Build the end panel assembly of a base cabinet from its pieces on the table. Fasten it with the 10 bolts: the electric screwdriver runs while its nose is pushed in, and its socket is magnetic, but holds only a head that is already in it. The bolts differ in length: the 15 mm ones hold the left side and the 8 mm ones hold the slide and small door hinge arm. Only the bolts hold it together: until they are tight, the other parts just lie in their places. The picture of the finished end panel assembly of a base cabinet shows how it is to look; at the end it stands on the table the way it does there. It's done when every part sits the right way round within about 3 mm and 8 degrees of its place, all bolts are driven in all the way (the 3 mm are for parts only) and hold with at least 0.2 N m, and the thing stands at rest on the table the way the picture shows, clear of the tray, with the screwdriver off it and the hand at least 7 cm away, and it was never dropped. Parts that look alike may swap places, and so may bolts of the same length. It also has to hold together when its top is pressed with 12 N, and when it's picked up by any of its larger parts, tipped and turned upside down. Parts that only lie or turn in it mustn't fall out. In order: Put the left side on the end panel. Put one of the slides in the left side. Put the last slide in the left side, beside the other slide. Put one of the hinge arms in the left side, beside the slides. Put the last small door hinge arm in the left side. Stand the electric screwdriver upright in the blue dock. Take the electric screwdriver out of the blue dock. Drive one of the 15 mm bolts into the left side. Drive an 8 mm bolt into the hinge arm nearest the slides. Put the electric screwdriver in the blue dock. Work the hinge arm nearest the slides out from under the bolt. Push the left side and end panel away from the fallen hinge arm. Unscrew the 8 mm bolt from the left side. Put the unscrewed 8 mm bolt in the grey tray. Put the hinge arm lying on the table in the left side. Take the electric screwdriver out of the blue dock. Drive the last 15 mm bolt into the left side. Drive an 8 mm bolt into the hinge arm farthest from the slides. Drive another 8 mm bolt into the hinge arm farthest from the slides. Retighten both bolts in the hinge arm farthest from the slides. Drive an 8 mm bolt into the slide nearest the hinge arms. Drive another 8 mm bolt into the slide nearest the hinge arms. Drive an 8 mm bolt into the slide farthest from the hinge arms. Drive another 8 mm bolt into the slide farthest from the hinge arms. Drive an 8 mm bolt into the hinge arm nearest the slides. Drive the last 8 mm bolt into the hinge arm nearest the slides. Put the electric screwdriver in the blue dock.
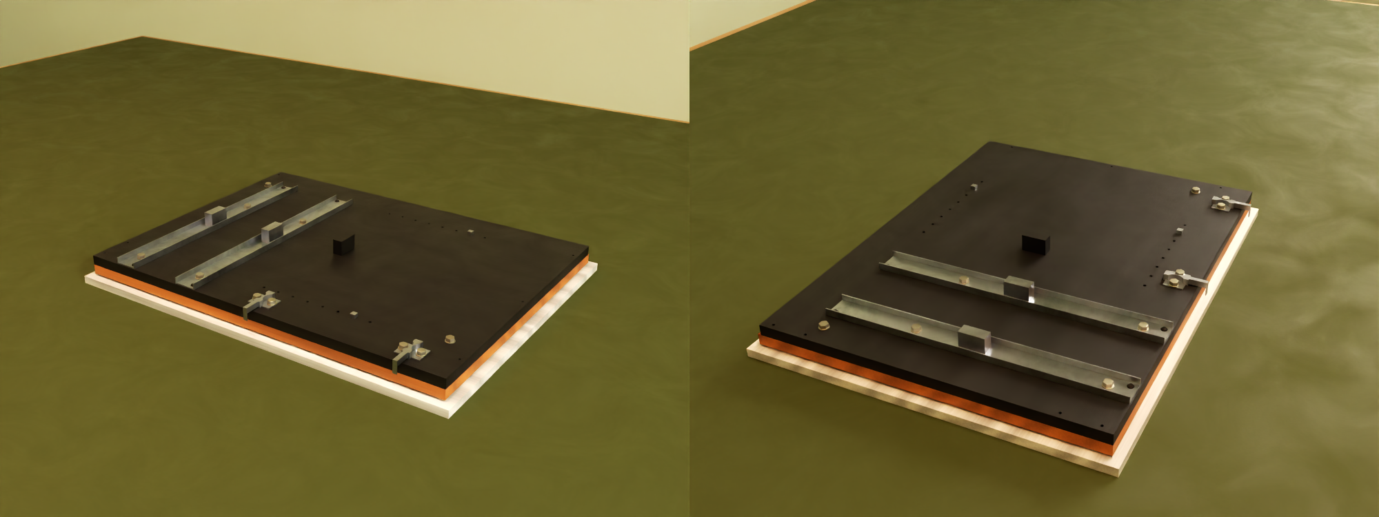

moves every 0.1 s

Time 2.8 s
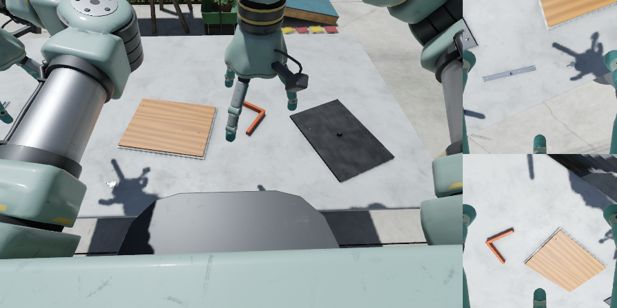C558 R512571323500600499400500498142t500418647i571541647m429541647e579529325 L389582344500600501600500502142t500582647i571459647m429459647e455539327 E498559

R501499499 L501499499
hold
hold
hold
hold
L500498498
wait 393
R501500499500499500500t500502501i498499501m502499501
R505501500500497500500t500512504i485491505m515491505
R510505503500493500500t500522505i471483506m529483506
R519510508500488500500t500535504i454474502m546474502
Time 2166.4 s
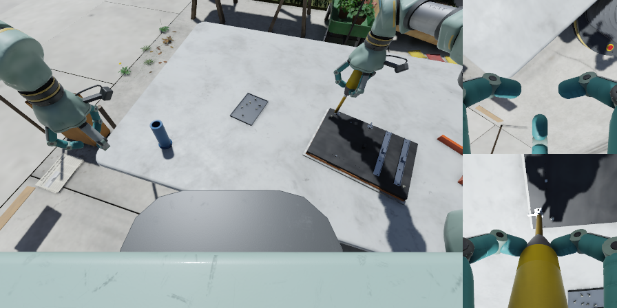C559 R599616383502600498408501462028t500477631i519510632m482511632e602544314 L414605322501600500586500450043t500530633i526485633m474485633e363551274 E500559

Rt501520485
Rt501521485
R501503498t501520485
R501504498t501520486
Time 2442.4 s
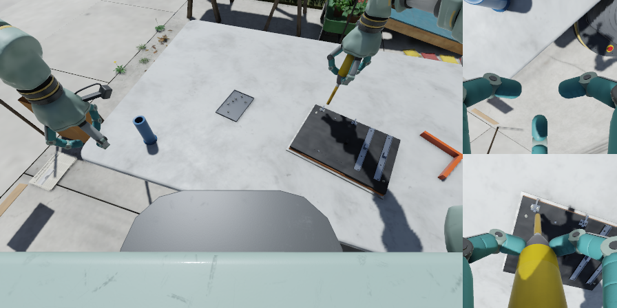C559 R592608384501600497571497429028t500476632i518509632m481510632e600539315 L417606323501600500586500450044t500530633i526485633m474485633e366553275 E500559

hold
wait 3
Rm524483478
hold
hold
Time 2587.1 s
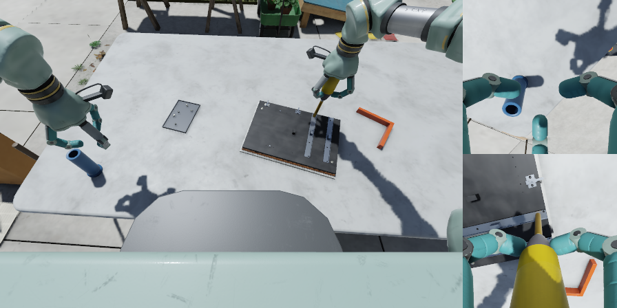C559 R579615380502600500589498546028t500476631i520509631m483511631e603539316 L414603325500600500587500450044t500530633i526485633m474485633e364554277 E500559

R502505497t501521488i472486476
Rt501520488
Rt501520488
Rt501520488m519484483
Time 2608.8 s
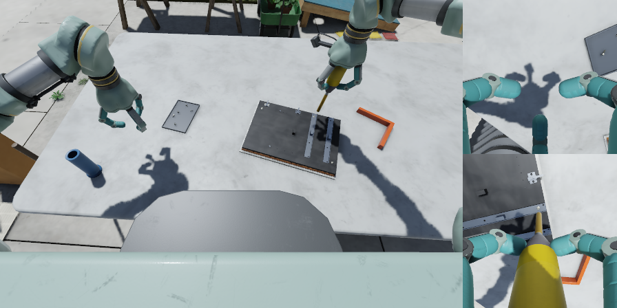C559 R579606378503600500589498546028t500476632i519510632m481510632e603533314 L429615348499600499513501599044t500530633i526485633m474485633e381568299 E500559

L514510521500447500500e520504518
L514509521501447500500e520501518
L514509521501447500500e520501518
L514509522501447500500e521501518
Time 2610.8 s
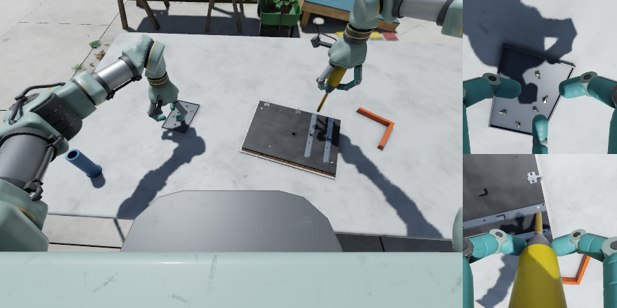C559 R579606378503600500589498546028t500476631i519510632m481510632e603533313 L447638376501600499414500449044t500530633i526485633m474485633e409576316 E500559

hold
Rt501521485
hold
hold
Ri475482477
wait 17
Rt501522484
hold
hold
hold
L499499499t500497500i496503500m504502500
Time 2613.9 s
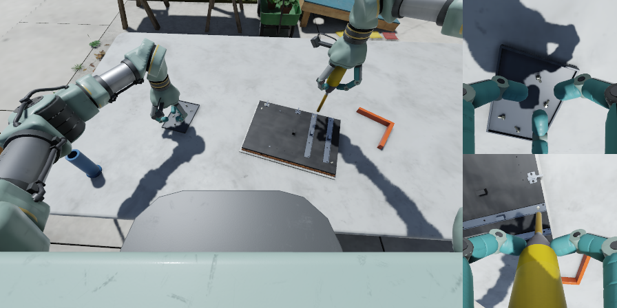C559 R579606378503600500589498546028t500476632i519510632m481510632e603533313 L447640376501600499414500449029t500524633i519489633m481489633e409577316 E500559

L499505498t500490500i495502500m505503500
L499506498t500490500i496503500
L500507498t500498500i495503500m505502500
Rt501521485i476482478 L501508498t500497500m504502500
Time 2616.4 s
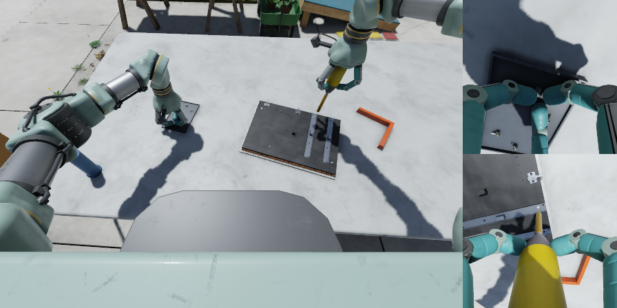C559 R579606378503600500589498546028t500476632i519510632m481510632e603533313 L447647376500600499414500449009t500512633i511494632m489494632e411581315 E500559

L500502499
hold
Rt501521485i476482478 L500498498
hold
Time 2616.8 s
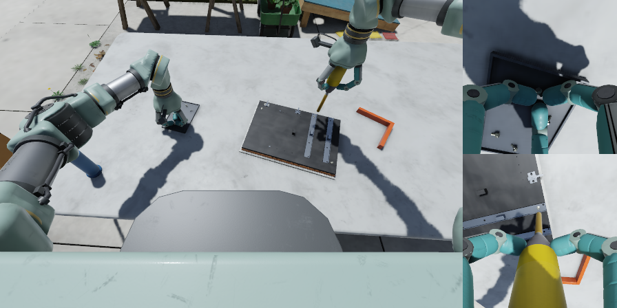C559 R579606378503600500589498546028t500476632i519510632m481510632e603533313 L448647376500600500414500449008t500512632i511494632m490494632e411581315 E500559

hold
Rt501522484i475482477 L499498499
Lt500501500
hold
Rt501521485i476482478
hold
Rt501521484 Lt500495500i496502500m504503500
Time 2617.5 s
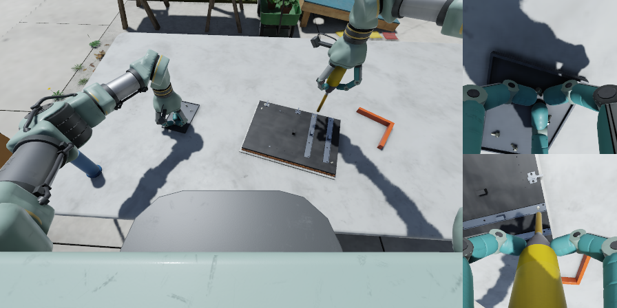C559 R579606378503600500589498546028t500476632i519510632m481510632e603533313 L447647376500600499414500449009t500513633i511494632m490494632e411581315 E500559

Ri475482477
Lt500495500i496502500
Lt500495500i496502500m504502500
Ri476482478 Lt500497500i498501500m502501500
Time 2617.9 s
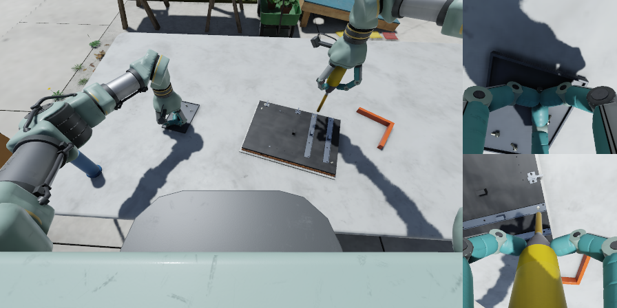C559 R579606378503600500589498546028t500476631i519510632m481510632e603533313 L447647376500600499414500449001t500508633i507496633m493496633e411581315 E500559

Lt500498498i497502497m504502497
Ri475482478 Lt500497497i495503496m505503496
hold
Lt500496497i495503496m506503496
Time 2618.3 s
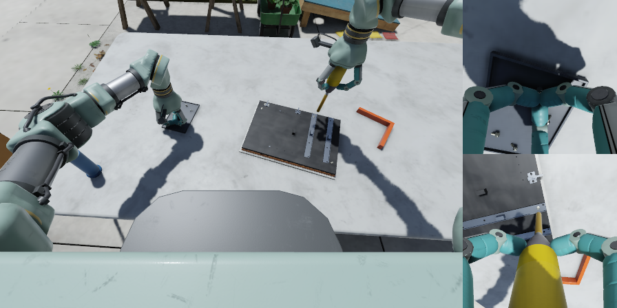C559 R579606378503600500589498546028t500476631i519510632m481510632e603533313 L447647376500600499414500449000t500508633i507496633m493496633e411581315 E500559

Ri475482477
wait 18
R499497498
R496496497500501500500 L500498498
R491494496500503501500 L500496498
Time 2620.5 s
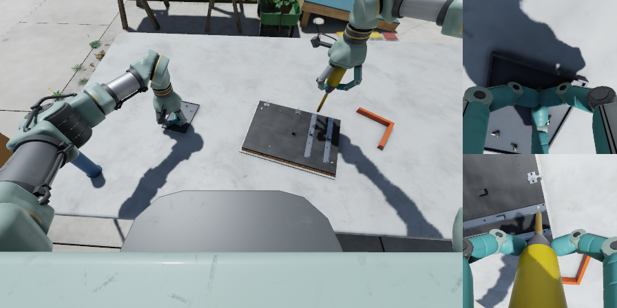C559 R579606378503600500589498546028t500476631i519510632m481510632e603533313 L447647376500600499414500449000t500508633i507496633m493496633e411581315 E500559

R482490493499505503500 L500492498e502492504
R472486489499508504500 L499487499
R460482484498512506500 L499479499
R450480481498515507500 L499470499500501500500
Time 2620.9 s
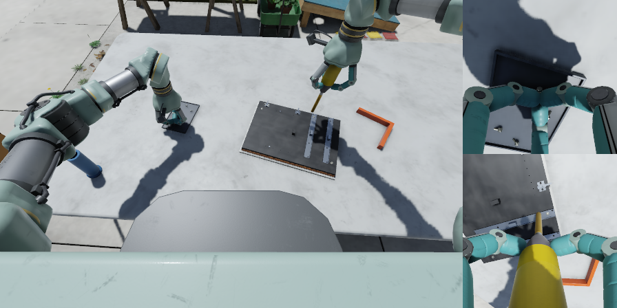C559 R572604376499600499592501540028t500476631i519510632m481510632e602532313 L448645376500600500414500449000t500508633i507496633m493496633e410579316 E500559

R443477479497517508500t501521485 L500464498500505499500
R439476479497518508500 L502461497500510498500
R437475478496519508500 L505463495501519496500
R436474477496519509500 L508468493503529494500
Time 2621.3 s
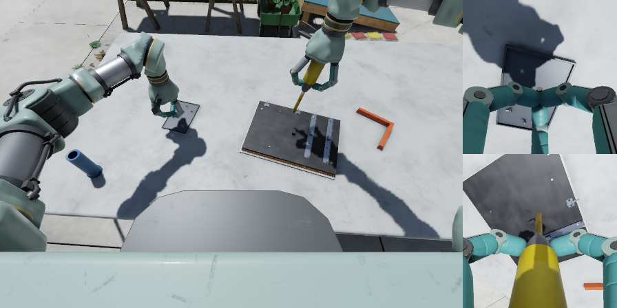C559 R554598370491600497597510522028t500476631i519510632m481510632e600530314 L448634376502600500410502456000t500508633i507496633m493496633e407572317 E500559

R436474476495519509500 L512476491505541491500
R435474476494519509500 L514483489507551490500
R434474477494519508500 L517489488510558489500
R433473477493519508500 L518492487512562488500
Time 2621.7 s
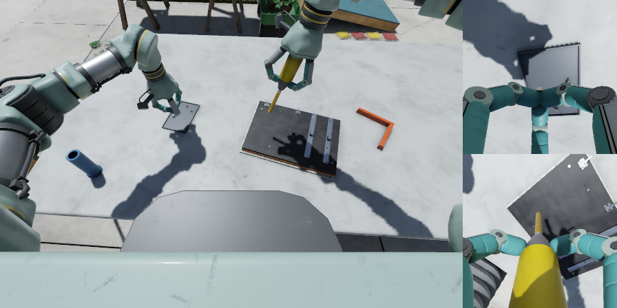C559 R534591364481598494598519502028t500476631i519510632m481510632e595528317 L452628373512599503401512502000t500508633i507496633m493496633e402570315 E500559

R435475477493519508500 L519494487514563488500
R437477478493518508500m521486482 L519494487517563489500
R444480480494517507500 L519494487520563489500
R451482482495514507500 L519494486522562490500
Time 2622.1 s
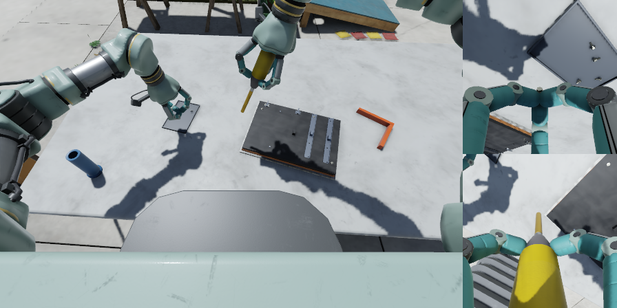C559 R517585358473596492595525484028t500476631i519510632m481510632e588528320 L458627370525597505420518557000t500508633i507496633m493496633e398570312 E500559

R463485486496511505500 L519494486524561490500
R474489489497507504500 L519494486526560491500e490511490
R485493493498505502500 L520494486529559491500
L520494486531559491500
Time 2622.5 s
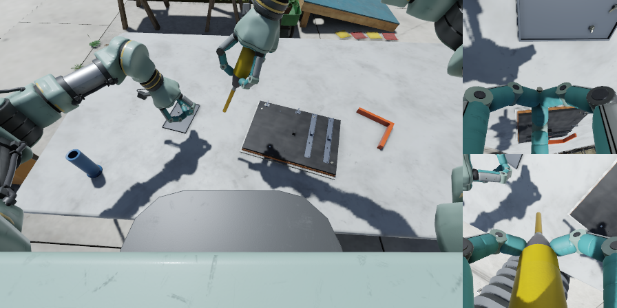C559 R505581355468594491591529472028t500476631i519510632m481510632e584528322 L464626366539592508473504596000t500508633i507496633m493496633e394573308 E500559

L521494486534558492500
L520494487536556492500
L520495487538554492500
L520495487540553492500
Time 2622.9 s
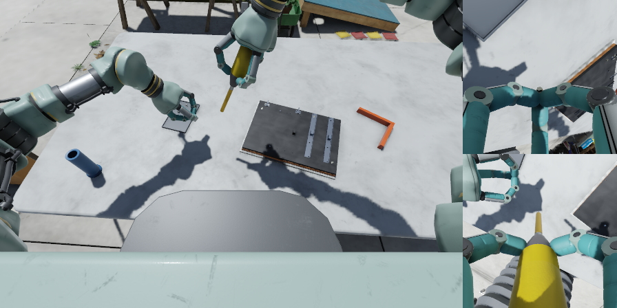C559 R504580354467594491591529470028t500476631i519510632m481510632e583527322 L471624362555583511536465587000t500508633i507496633m493496633e390575305 E500559

L519495487542551493500
L520495487544550494500
L519495487546548494500
L519495487548547494500
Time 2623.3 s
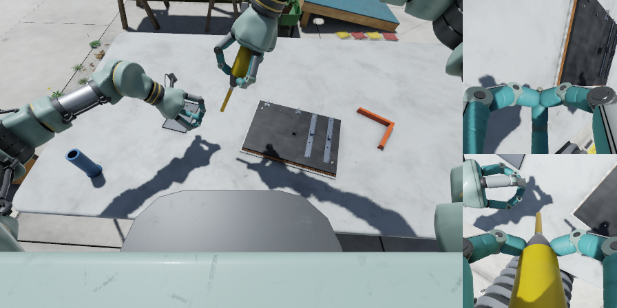C559 R504580354467594491591529470028t500476631i519510632m481510632e584527322 L476622360566574513564436543000t500508633i507496633m493496633e388579301 E500559

L519496487549545495500
L519495487551543495500
L519495488551540495500
L519493488550536495500
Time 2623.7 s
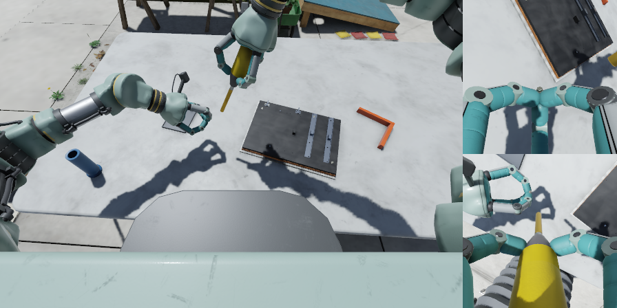C559 R504580354467594491591529470028t500476631i519510632m481510632e584527322 L483621356578561515562429467000t500508633i507496633m493496633e387583298 E500559

L518490490544531496500
L517487491537525497500
L515485494527518498500
L512484496518511498500
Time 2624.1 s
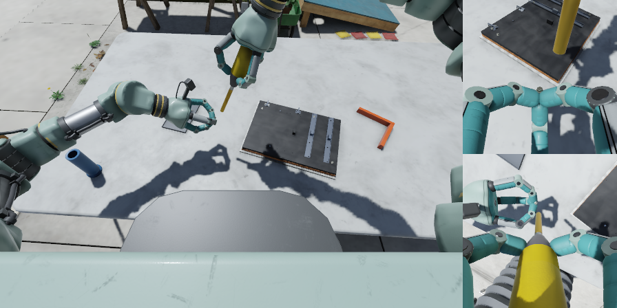C559 R504580354467594491591529470028t500476631i519510632m481510632e584527322 L488618354584553515546448428000t500508633i507496633m493496633e388586296 E500559

L509485497510506498500
L506488498505503499500
L504492499
hold
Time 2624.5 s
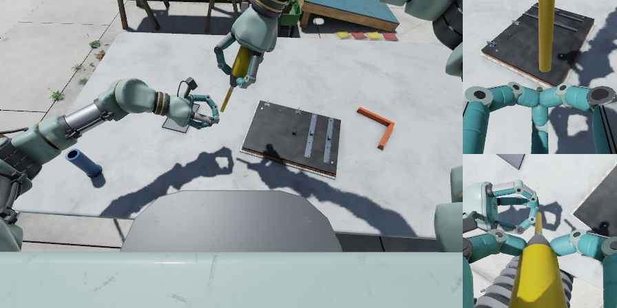C559 R504580354467594491591529470028t500476631i519510632m481510632e583527322 L490614353586549515539456419000t500508633i507496633m493496633e388586297 E500559

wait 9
Rm522487483
hold
hold
hold
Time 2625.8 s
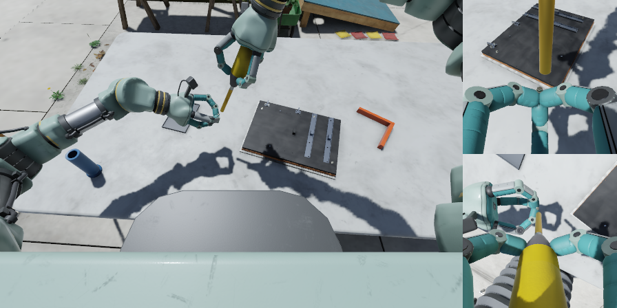C559 R504580354467594491591529470028t500476631i519510632m481510632e583527322 L491614353586549514539456419000t500508633i507496633m493496633e388586297 E500559

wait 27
Rm521487482
hold
hold
hold
hold
hold
L501497498
R501498499500501500500 L502496498501500500500
R501498499499502500500 L504494498
R500498499499503500500 L505492498502501500500
R500498499499504500500 L507490497
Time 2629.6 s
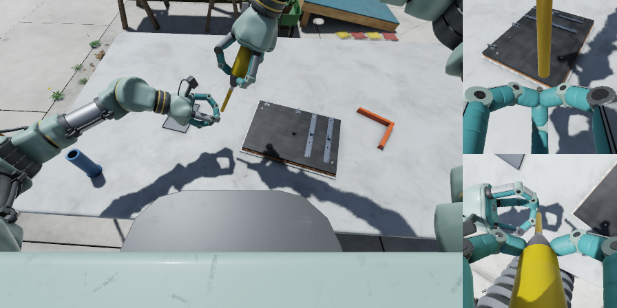C559 R504580354467594491590529468028t500476631i519510632m481510632e583527322 L491613353586549515539457418000t500508633i507496633m493496633e388586297 E500559

R500497498499504500500 L507489496502501500500
R501497498499504500500 L506490496
L504491497
R501498499503493500500 L503493499
